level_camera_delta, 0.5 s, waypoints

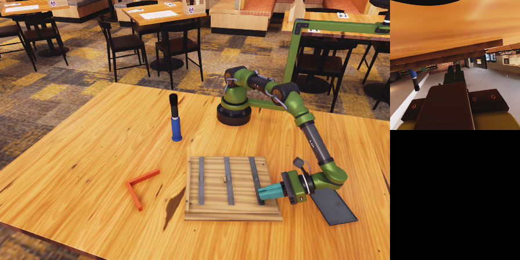R 208 674 536, -93 37 3, -3 0 -100, 6. Camera 720, -1 60 80, 100 2 0

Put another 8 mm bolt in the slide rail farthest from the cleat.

R500505499500500500494
